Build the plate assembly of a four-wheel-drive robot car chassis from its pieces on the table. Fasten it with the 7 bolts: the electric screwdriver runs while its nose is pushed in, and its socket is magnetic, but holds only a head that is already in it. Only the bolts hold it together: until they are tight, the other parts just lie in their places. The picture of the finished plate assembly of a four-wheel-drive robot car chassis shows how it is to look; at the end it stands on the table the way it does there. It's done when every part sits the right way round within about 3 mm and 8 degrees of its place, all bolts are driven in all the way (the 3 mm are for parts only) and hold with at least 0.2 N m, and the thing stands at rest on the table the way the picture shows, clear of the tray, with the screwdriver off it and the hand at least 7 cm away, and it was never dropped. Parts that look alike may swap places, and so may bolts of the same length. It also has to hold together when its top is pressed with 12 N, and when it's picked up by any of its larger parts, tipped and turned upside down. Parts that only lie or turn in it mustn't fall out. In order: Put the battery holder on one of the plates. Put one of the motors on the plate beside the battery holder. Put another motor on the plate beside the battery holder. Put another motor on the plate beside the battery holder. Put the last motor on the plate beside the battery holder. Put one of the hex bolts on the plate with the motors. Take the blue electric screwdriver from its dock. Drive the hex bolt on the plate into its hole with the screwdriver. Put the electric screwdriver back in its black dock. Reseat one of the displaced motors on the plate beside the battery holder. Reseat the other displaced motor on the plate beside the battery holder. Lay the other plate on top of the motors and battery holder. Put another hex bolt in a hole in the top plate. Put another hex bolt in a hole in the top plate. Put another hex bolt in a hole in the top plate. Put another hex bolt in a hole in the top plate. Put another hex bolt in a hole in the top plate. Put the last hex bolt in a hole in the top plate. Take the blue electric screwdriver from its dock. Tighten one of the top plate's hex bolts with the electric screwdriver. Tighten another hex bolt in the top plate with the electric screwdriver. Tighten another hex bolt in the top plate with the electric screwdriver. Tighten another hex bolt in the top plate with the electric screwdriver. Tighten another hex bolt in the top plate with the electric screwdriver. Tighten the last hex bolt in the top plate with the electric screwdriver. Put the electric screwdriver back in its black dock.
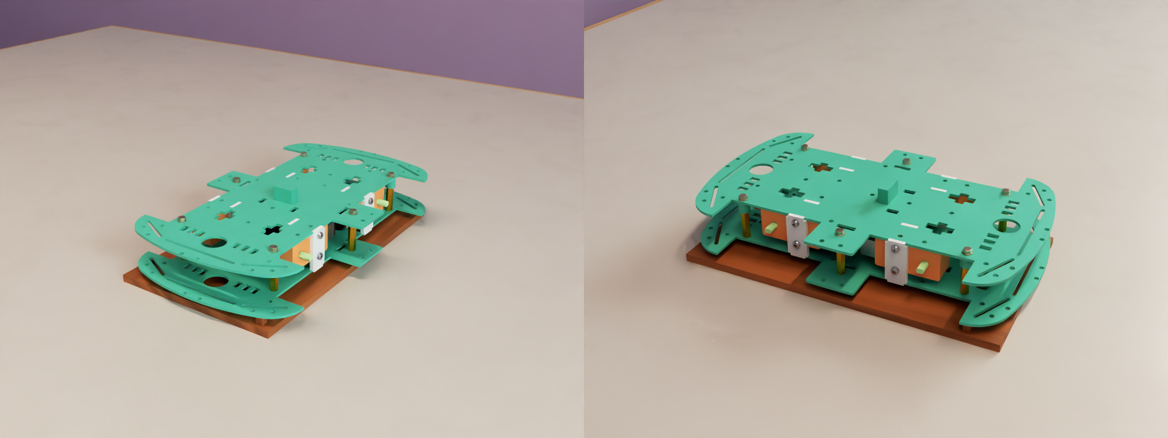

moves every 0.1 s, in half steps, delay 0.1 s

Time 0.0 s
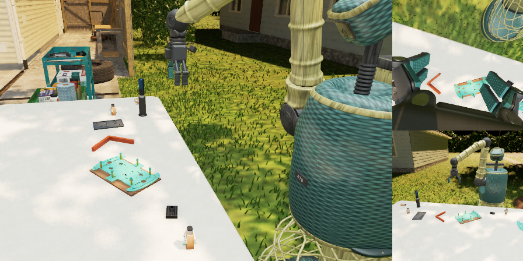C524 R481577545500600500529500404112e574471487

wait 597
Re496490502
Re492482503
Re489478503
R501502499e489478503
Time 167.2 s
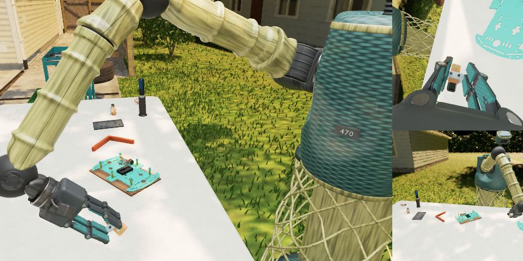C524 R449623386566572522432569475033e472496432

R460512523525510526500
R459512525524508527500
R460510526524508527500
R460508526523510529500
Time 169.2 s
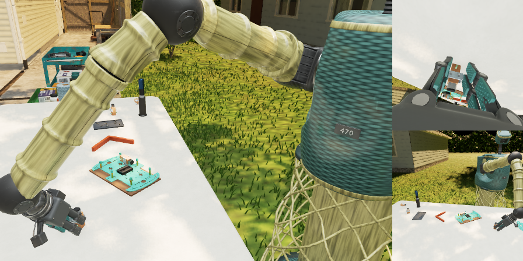C524 R418642407514582556403500524033e488506400

R501500499
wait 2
R500498500
hold
R500500500
R501502501
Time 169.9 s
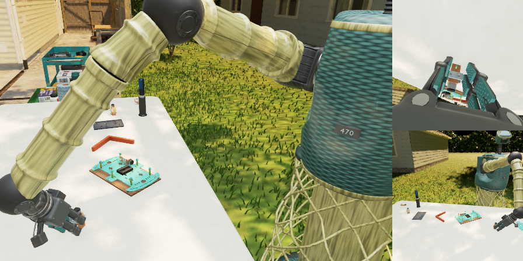C524 R418642407514582556403500524033e488507400

R500504503
R500504503
hold
hold
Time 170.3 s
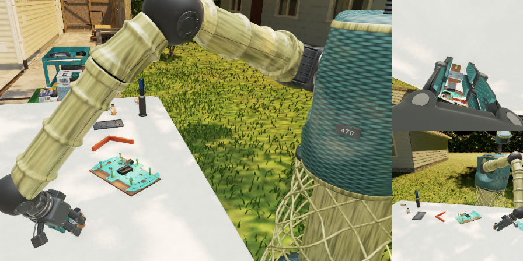C524 R418642407514582556403500524033e488507400

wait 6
R500502500
R500502500500500500515
R500502500500500500503
hold
R500498500499500501491
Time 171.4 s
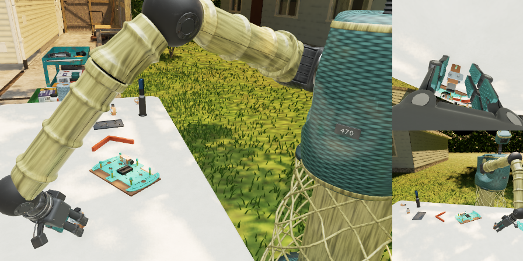C524 R418643407514582556403501524040e488508400

R501496499499500501508
hold
R501498499500500500503
hold
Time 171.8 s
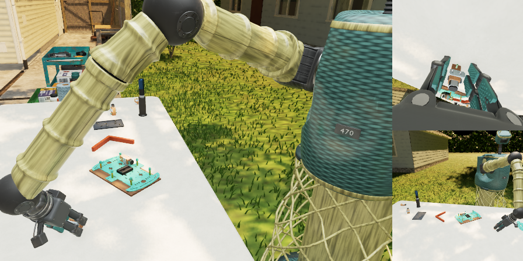C524 R418642407514582556403500524045e488507400

R500500500500500500510
hold
hold
R501498501
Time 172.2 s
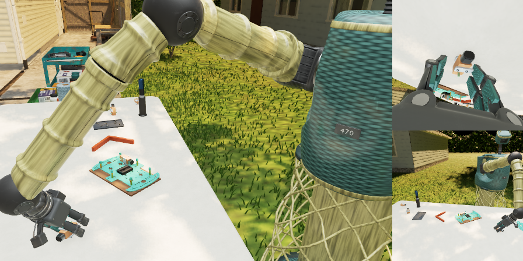C524 R418642407514582556403500524056e488507400

hold
hold
hold
hold
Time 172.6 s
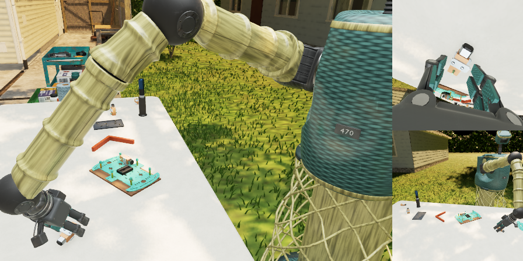C524 R418642407514582556403500524056e488507400

hold
hold
hold
hold
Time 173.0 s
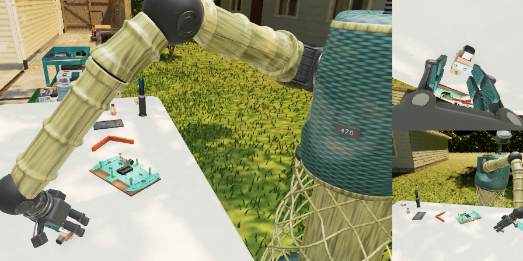C524 R418642407514582556403500524056e488507400

hold
hold
hold
hold
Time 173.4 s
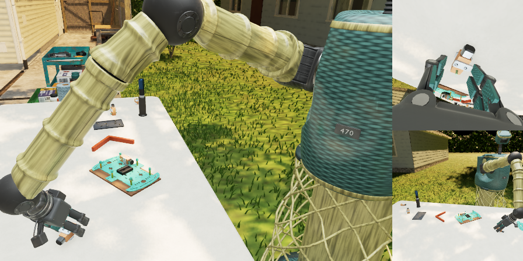C524 R418642407514582556403500524056e488507400

hold
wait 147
R500496497
R500492494
R498484490
